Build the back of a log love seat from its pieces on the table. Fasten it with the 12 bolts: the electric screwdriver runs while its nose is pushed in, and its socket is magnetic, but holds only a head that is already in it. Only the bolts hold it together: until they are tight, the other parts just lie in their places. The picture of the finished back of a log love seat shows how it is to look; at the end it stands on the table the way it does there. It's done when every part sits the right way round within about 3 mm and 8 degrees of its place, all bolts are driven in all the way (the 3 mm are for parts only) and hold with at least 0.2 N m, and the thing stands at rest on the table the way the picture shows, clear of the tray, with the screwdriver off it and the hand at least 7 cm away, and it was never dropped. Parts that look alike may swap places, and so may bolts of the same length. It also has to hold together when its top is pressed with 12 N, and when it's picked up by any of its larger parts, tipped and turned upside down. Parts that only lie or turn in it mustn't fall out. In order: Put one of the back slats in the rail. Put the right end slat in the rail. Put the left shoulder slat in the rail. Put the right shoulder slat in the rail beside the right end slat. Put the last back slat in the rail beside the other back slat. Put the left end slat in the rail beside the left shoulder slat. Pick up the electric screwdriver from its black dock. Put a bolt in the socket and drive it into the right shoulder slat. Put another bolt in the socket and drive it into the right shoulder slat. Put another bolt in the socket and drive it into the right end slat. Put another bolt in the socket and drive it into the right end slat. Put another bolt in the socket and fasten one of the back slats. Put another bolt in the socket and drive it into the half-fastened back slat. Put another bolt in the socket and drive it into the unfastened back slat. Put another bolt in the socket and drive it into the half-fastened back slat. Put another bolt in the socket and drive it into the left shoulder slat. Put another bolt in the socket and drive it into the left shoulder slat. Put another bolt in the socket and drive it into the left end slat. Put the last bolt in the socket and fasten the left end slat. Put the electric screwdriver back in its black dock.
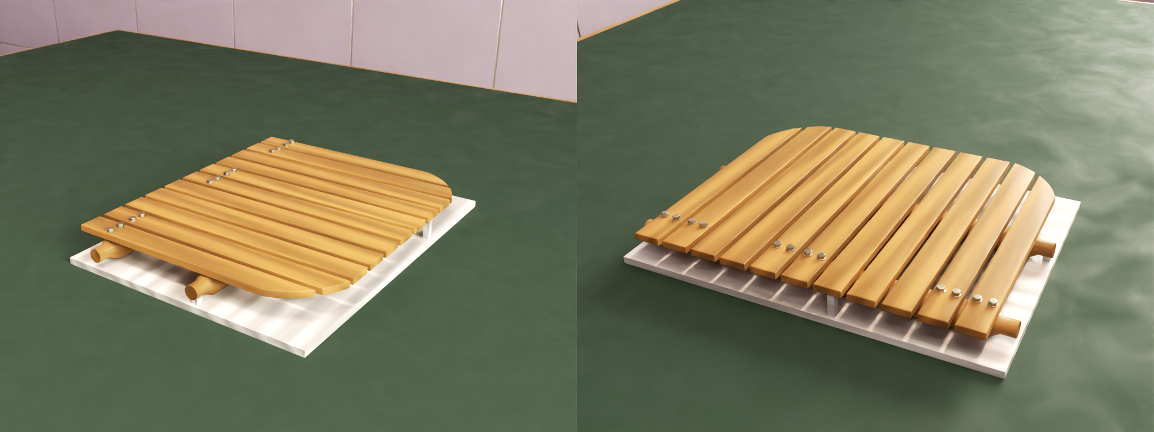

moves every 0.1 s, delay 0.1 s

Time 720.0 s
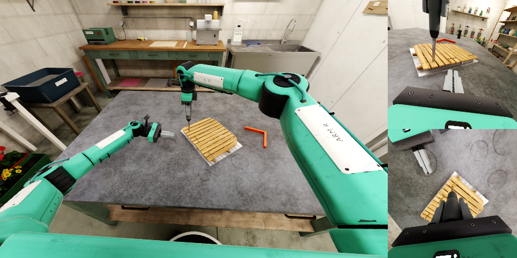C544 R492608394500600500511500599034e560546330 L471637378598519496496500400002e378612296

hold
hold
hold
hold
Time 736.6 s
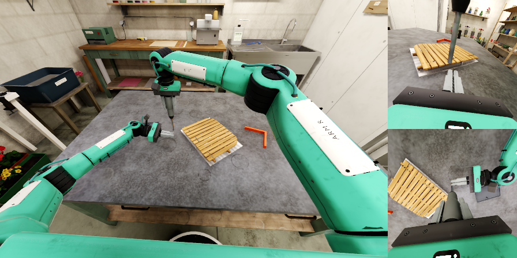C544 R470593381500600500400500504034e548540328 L471637378598519496496500400002e378612296

L500492505
L500492505
L501493503
L501494501
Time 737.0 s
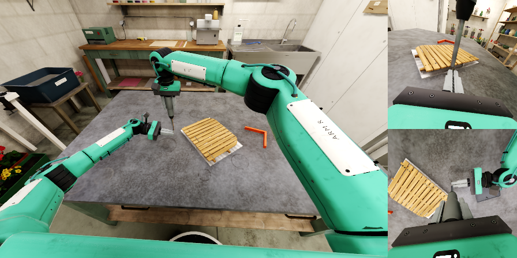C544 R470593381500600500400500504034e548540328 L471634380598519496496500400002e379611297

L500494500
L500495499
hold
R501498498500503500500 L501497500
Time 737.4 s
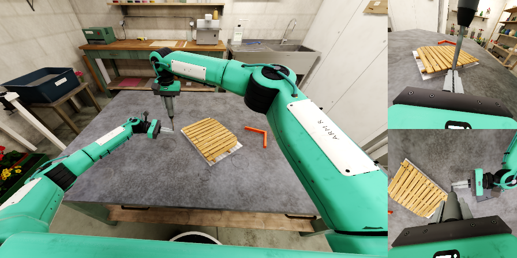C544 R470593381500600500400500504034e548540328 L471633381598519496496500400002e379610298

R501499498500519500500 L500498499
R501499498500537500500
R501500498500548500500 L501498498
R500499498501553500500e495495498 L503497498
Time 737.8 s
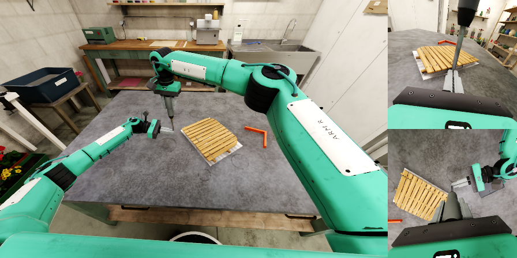C544 R470593381500600500405500531034e547539327 L470633381598519496496500400002e379610298

R500499498501555500500 Le503498503
R500498499500555500500 L502498500
R500498499501555501500 L501498500
R501499498501554501500 L500499499
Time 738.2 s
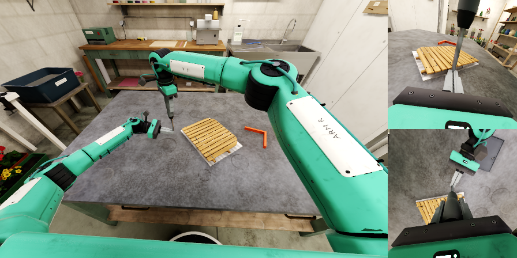C544 R470593381501600500455501589034e546537327 L471633381598519496496500400002e379610298

R501498499501555501500
R501498499500549501500 L501498497
R501498499500515500500
R501498499501482500500
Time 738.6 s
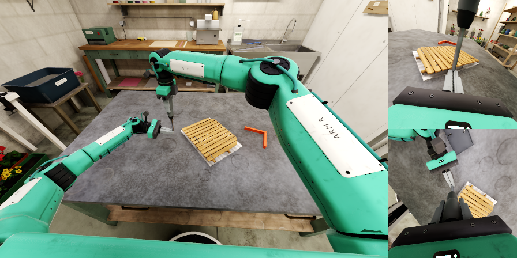C544 R470593381500600499529501596034e546536326 L471633381598519496496500400002e379610298

R501498499501478501500 L501499499
hold
hold
R501498499501500500500
